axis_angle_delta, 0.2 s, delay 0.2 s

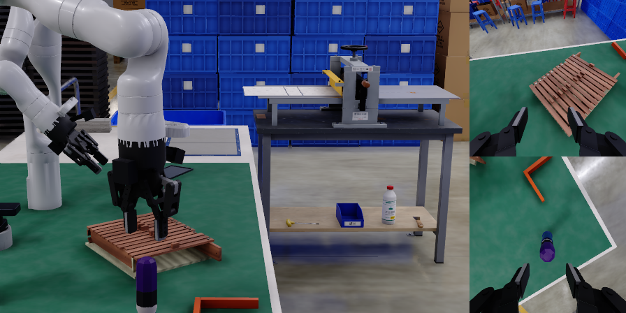R 461 -618 276, 1 1 -100, 82 -57 0, 56. L 268 51 207, 71 0 -70, -8 -99 -9, 61. Camera 585 -1731 669, 2 97 -24, 100 -2 0

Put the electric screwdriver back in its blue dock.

done
